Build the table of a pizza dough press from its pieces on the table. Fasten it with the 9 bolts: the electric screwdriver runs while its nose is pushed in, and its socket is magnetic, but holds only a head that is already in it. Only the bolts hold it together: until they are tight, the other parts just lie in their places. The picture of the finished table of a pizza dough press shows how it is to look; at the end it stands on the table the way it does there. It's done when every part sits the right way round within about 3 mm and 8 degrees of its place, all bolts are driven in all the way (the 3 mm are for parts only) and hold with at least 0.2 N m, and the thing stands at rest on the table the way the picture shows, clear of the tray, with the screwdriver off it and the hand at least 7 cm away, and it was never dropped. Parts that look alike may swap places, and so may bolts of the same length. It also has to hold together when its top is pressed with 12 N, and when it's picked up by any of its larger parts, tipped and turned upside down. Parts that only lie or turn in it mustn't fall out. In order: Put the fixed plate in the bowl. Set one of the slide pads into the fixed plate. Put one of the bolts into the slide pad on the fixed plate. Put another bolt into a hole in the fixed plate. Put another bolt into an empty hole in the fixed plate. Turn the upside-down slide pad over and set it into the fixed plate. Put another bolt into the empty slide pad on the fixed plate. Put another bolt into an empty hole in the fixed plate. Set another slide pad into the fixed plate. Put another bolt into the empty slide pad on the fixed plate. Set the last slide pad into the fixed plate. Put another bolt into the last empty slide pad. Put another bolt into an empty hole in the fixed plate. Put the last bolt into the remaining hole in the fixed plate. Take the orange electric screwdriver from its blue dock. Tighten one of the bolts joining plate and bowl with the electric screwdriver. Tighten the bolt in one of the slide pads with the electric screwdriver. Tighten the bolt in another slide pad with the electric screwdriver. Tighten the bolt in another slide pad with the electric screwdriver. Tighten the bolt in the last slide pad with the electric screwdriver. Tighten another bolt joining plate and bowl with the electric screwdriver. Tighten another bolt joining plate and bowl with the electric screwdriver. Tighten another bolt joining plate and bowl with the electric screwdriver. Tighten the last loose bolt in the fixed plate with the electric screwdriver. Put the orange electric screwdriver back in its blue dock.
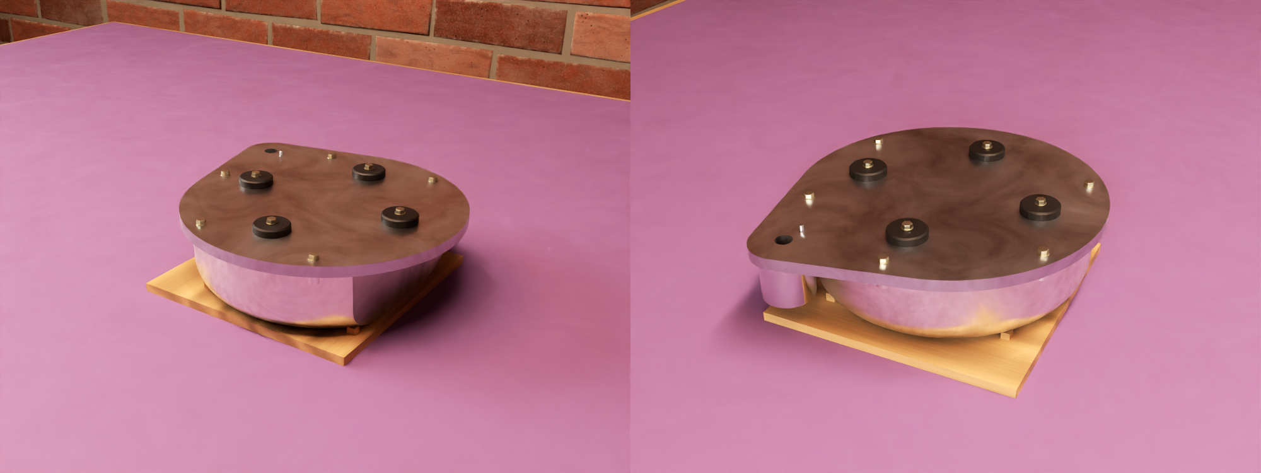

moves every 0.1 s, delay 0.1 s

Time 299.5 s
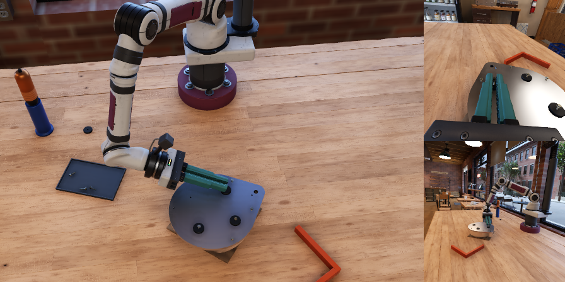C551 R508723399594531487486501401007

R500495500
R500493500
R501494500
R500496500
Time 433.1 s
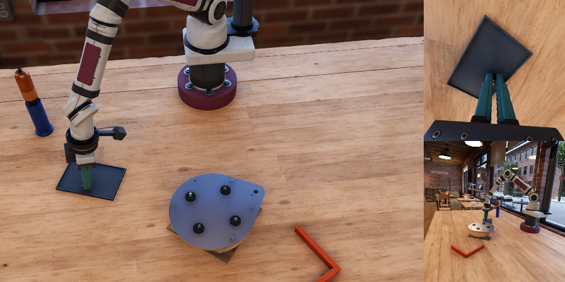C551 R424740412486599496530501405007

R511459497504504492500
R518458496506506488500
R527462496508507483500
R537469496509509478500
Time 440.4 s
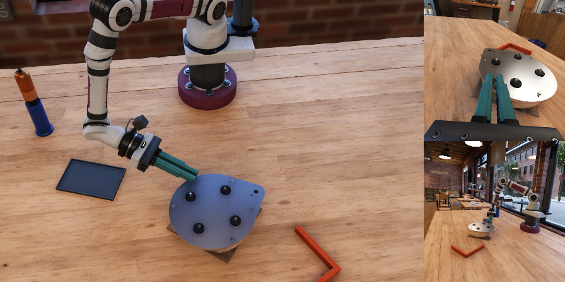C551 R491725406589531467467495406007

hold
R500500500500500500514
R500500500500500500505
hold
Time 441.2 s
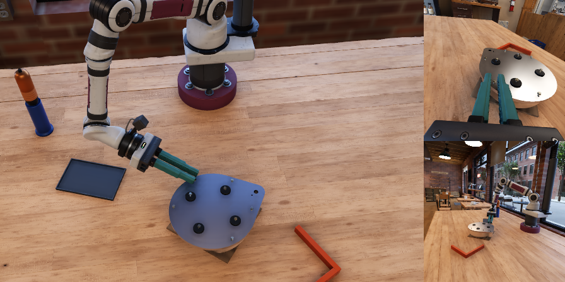C551 R491726406589531467467494406012

hold
hold
hold
hold
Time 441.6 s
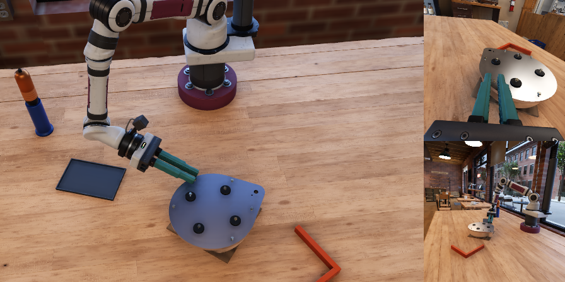C551 R491726406589531467467494406012

hold
hold
hold
hold
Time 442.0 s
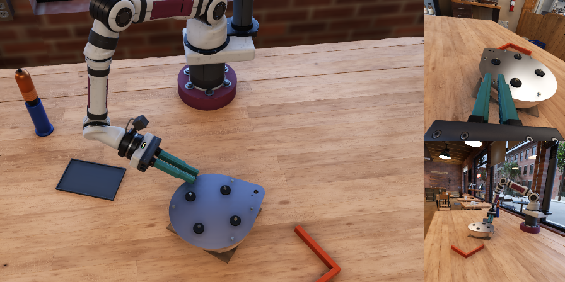C551 R491726406589531467467494406012

hold
hold
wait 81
R500497500
R499493500
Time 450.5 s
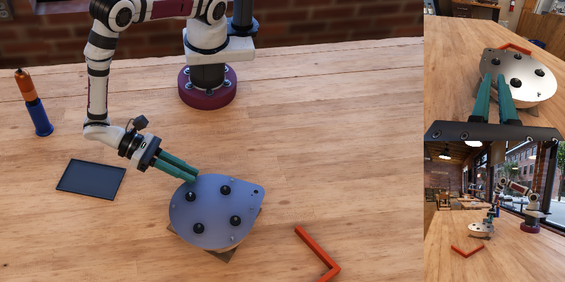C551 R491726406589531467467494406012

R498484501
R496475503500502500540
R488468508501506501540
R477466513501510501540
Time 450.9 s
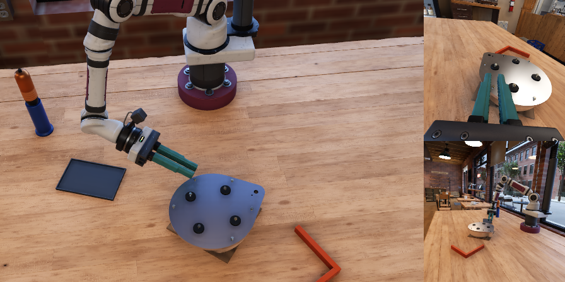C551 R489718407588531465465494407012

R469470518502512501540
R465475522502514501536
R462480526502515502500
R459484530503515502500
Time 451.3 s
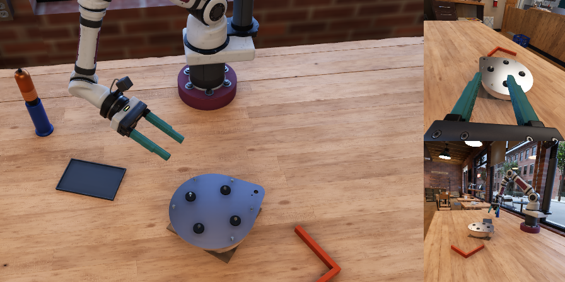C551 R476705415579535449447495415061

R459486533503516501500
R460487535503516501500
R460489536503517501500
R460491537503517501500
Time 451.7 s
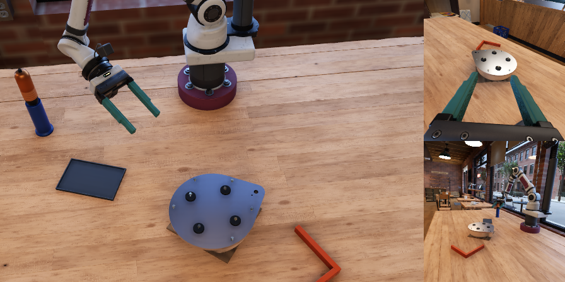C551 R459699429564539433429497430062

R460493539503518501500
R460494540504519501500
R460496539504520501500
R459499538504520501500
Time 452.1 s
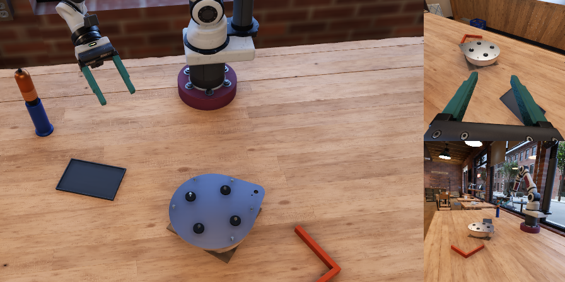C551 R442696445543542420412498452062

R458501536504520500500
R457501533503519500500
R456501529503518501500
R455501526503517501500
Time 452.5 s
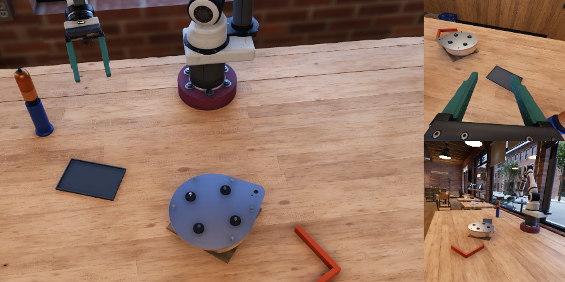C551 R425696460519546413402500478062

R452500521503516500500
R449500517502515500500
R447501510502513500500
R447501504502511501500
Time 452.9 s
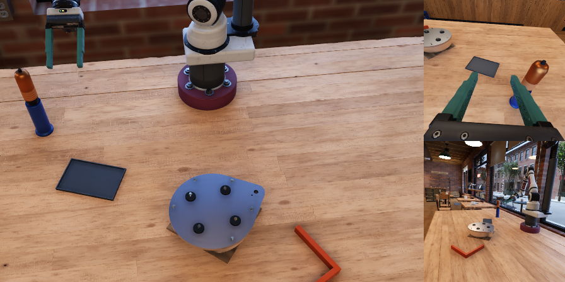C551 R405696468501549413400501499062

R456500500501508501500
R468500499
R482501499
R492501500500502501500
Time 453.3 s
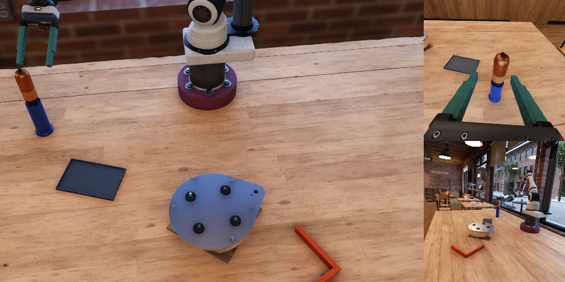C551 R389696468495550413400501507062

R498500500
hold
hold
hold
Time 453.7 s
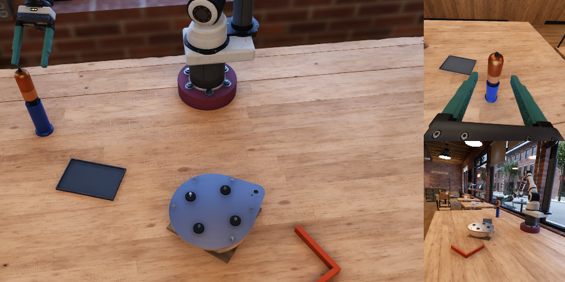C551 R388696468493550414400500508062

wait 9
R500503496
R499506492500500500494
R499509486
R499512482
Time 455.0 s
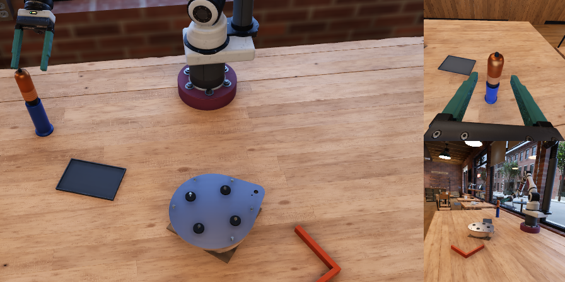C551 R387699465493550414400500508056

R499513479
R498512480
R499509484
R499506489
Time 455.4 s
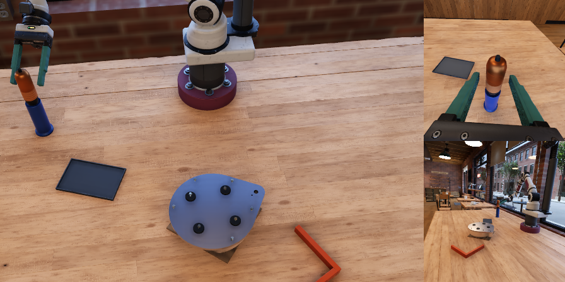C551 R387704457493550414400500508056

R499503494
R500501498
hold
hold
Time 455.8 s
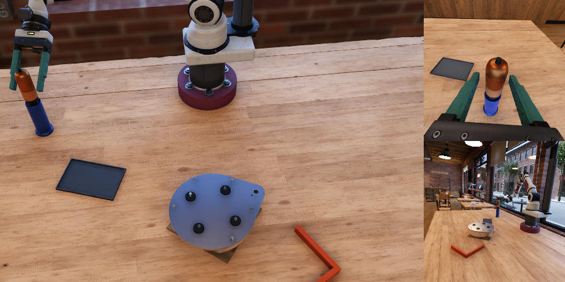C551 R387704455493550414400500508056

R500500500500500500460
R500500500500500500460
R500500500500500500460
R500500500500500500460
R500500500500500500490
